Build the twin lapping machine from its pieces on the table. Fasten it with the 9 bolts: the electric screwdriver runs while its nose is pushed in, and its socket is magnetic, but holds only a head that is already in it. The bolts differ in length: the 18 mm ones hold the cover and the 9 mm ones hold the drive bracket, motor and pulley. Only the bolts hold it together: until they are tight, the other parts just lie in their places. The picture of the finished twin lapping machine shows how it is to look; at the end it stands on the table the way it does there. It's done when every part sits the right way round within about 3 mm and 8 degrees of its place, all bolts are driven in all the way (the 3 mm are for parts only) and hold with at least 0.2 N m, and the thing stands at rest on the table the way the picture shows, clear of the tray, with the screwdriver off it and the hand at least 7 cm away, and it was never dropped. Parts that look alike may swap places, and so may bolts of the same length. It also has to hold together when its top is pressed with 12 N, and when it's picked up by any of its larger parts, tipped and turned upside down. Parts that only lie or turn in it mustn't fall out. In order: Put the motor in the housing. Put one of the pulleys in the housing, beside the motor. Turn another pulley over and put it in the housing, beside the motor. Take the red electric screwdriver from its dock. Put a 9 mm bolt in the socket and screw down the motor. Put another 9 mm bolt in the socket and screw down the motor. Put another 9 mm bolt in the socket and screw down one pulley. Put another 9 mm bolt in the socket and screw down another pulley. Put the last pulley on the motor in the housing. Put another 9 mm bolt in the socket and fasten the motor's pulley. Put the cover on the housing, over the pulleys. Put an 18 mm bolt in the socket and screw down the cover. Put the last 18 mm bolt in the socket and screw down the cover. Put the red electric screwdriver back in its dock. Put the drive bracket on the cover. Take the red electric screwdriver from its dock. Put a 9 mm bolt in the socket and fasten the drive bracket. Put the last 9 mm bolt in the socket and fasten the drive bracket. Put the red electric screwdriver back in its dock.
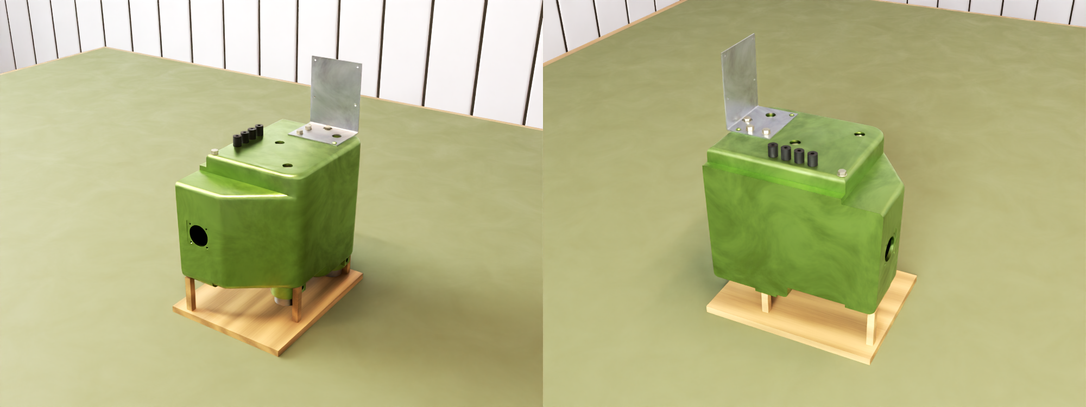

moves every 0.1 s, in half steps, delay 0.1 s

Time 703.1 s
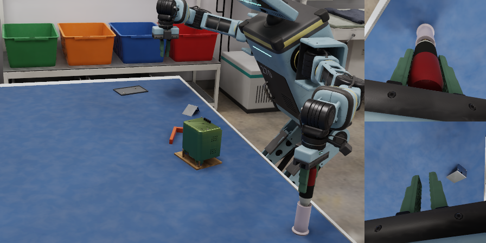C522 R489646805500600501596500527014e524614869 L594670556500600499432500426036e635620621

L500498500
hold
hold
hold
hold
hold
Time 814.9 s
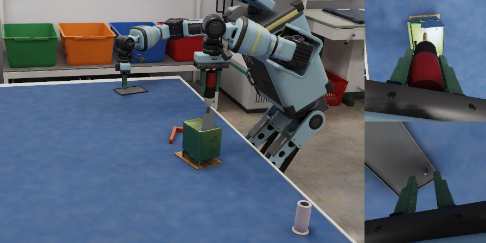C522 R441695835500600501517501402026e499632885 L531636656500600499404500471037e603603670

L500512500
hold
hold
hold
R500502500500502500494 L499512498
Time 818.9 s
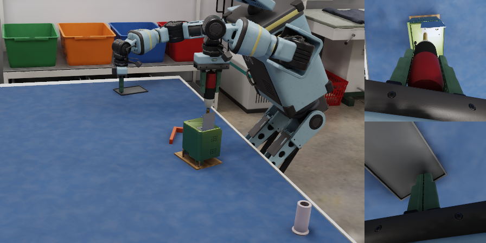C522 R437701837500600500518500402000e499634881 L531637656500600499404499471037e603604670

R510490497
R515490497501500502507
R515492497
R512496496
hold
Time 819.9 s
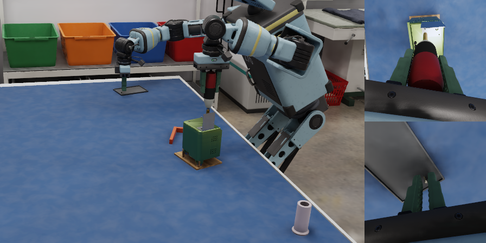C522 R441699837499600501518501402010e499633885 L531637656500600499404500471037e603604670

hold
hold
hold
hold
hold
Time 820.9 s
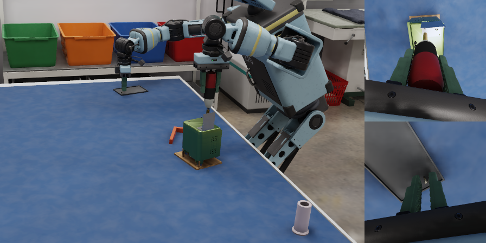C522 R441699837499600501522501402013e499633885 L531637656500600499404500471037e603604670

R501510502502478499505
R500512500502488499500
R500512500
R500512500
R499508498
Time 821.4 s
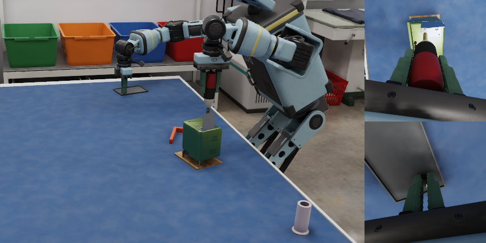C522 R441702838500600501537501407008e499635885 L531637656500600499404500471037e603604670

R499506498
R499500498
hold
hold
hold
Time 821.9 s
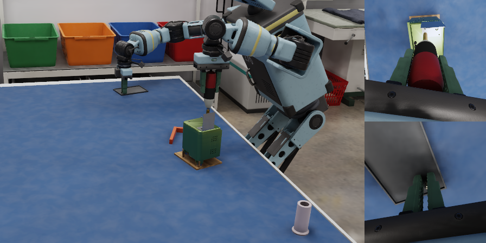C522 R441703838500600501537501407008e499635885 L531637656500600499404500471037e603604670

hold
hold
R499502498500500500497
hold
hold
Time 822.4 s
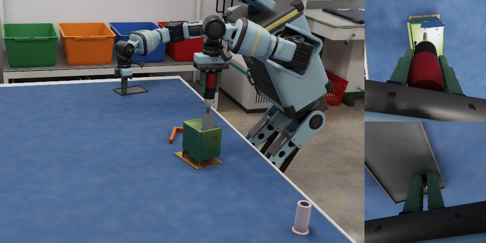C522 R441703838500600501537501407008e499635885 L531637656500600499404500471037e603604670

R498500501500500500497
hold
hold
R500500497500500500504
hold
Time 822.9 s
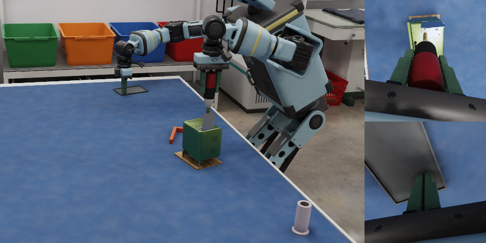C522 R441703838500600501537501407001e499635885 L531637656500600499404500471037e603604670

hold
hold
hold
hold
hold
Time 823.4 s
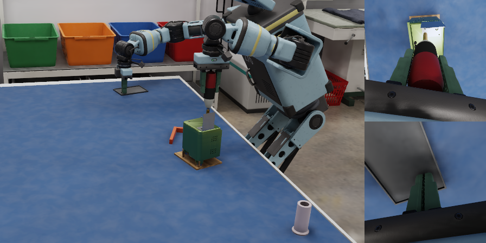C522 R441703838500600501537501407002e499635885 L531637656500600499404500471037e603604670

hold
hold
hold
hold
hold
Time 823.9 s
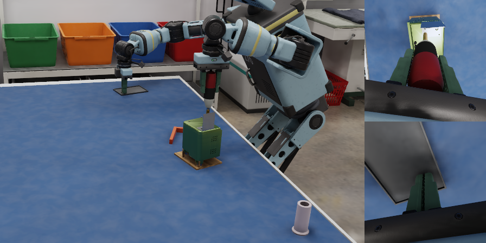C522 R441703838500600501537501407002e499635885 L531637656500600499404500471037e603604670

hold
hold
hold
hold
hold
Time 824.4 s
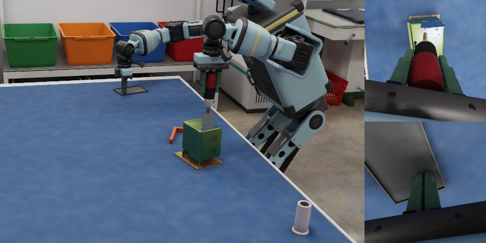C522 R441703838500600501537501407002e499635885 L531637656500600499404500471037e603604670

R499496498 L499504498500500500500
R499490498 L499492498
R503478493498498501500 L499482498
R508468487497494500500 L499472498
R519460472493486497500 L500454500
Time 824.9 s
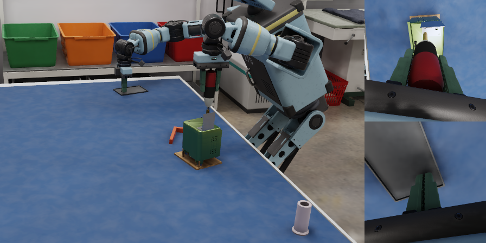C522 R441700837499600501538501407002e499634886 L530635656500600500404500471037e602603670

R532460455486478495500 L501448502
R544464434480468497500 L501448502
R555466419476462498500 L500452503
R560468412474458499500 L497460512503506500500
R562468411474458499500 L493468525504512502500
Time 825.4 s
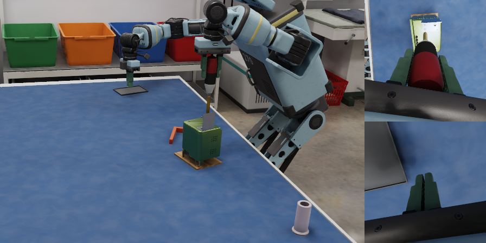C522 R450690822503599487559488420002e499632887 L530622656500600499404499471037e599598672

R562468411473460500500 L485480538508518504500
R563466410471460504500 L482492550511522505500
R562468408470460507500 L479500560514526505500
R564470407470460507500 L478504565515530507500e496500501
R562470408470462509500 L478506568514532509500
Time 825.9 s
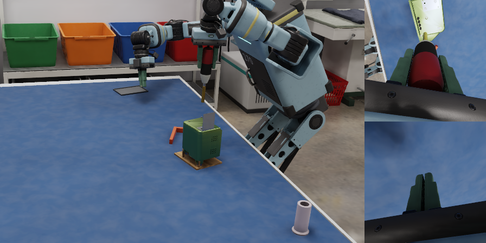C522 R467681797510593464585473455002e499634884 L526618668497600508401498489037e597597673

R561466410469462512500 L477506571514532509500
R561468414469464512500 L479508570514530509500
R563464413468466513500 L479506567513530511500
R563466413467466516500 L479504567512530513500
R560464412467468519500 L478504568512530513500
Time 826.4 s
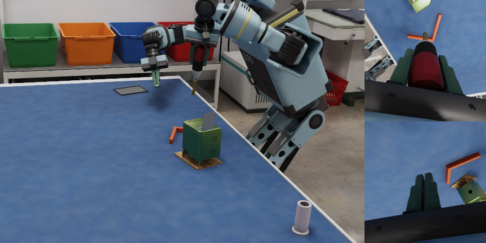C522 R484672771517581444597477496002e499638875 L520621687492597522402488518037e595599673

R557466415470470519500e501510457 L476506566512530513500e488504504
R552470418471474518500 L476506566513530515500
R543478427476480515500 L478504565513530515500
R533484439483486510500 L480504564512528516500
R521494458491492504500 L481508563512526516500
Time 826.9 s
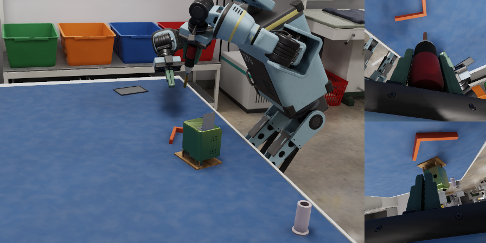C522 R498664750521568430597495524002e500641862 L515623704488593535412474540037e591601674

R512500476497498502500 L483510559509524516500
R505502489 L486510549508520514500e491506501
L488510538507514510500
L492510523504508505500
L497510512
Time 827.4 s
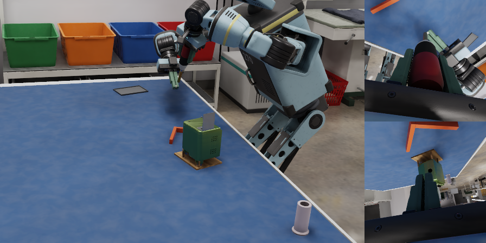C522 R502662741522564427596501529002e501642857 L510626720484587547429457556037e587604674

L499504506501500502500
hold
hold
hold
hold
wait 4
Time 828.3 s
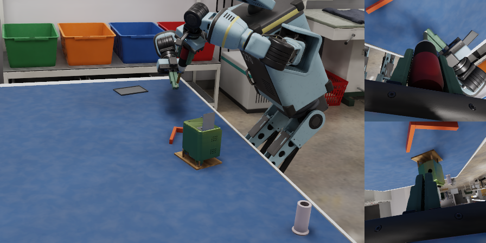C522 R502663742522564427596500529002e501642857 L509627722484587547430456557037e587605674

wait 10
R500496497
R501492494
R503490493
R501490492
R500492493
R499492496
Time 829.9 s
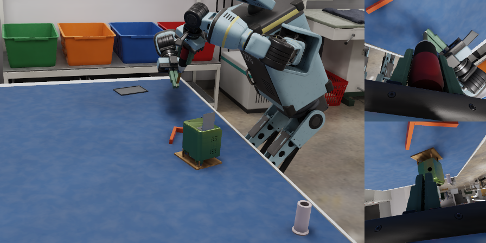C522 R503661740522564427596500529002e501641855 L509627722484587547430456557037e587605674

R500492497
R502492496
R502494496
R500494497
R502494499
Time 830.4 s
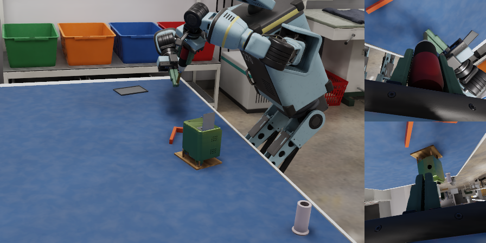C522 R503659739522564427596500529002e501639854 L509627722484587547430456557037e587605674

R503492498
R504490495
R505486494
R505486494
R504486492
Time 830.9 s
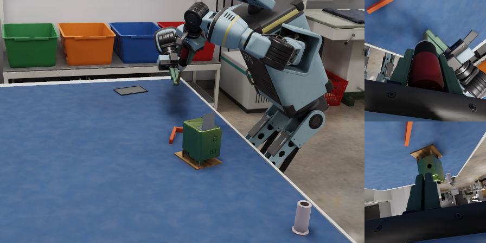C522 R503658738522565427596500529002e501638853 L509627722484587547430456557037e587605674

L498504504
R504490495
R502496499
R500502503
R501504502
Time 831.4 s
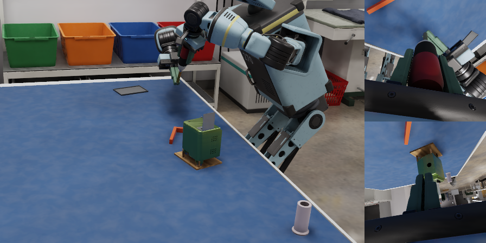C522 R503657738522565427596500529001e501638852 L509627721484587547430457557037e587605674

R501502502
hold
hold
hold
hold
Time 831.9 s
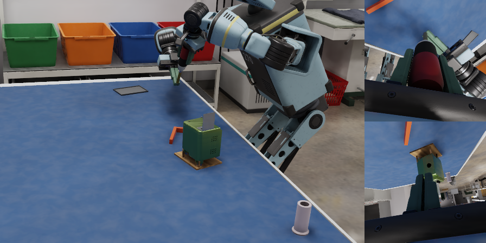C522 R503657738522565427596500529001e501638853 L509627722484587547430456557037e587605674

hold
hold
hold
hold
hold
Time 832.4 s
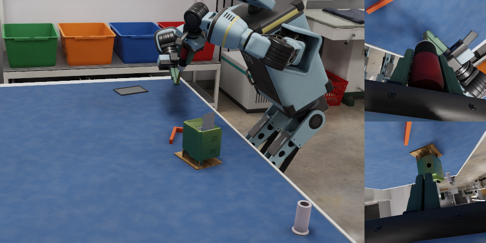C522 R503657738522565427596500529001e501638853 L509627722484587547430456557037e587605674

hold
hold
hold
R502500499500500500515
R502500499500500500513
hold
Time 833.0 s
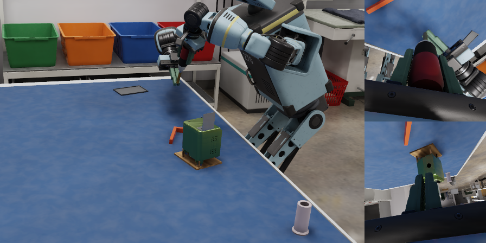C522 R503657738522565427596500529011e501638853 L509627722484587547430456557037e587605674

hold
R498500504 L500494497
R496496508 L501490492
R494490519 L508484480497500500500
R491484531503500500500 L513480463494500499500
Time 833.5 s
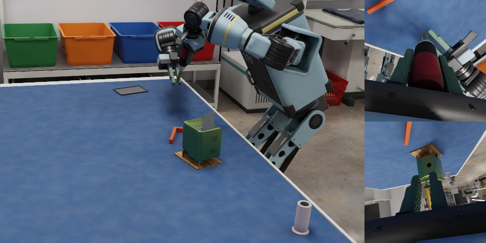C522 R503657739522565427596500529014e501638854 L509626721485587547430457557037e587605674

R486482549507500503500 L519476444489500498500
R482484567512500503500 L525476422485500496500
R476486586516500506500 L532478411481500494500e520482498
R474490598522500506500 L534478404478500494500
R473492606525500507500 L537476401478500494500
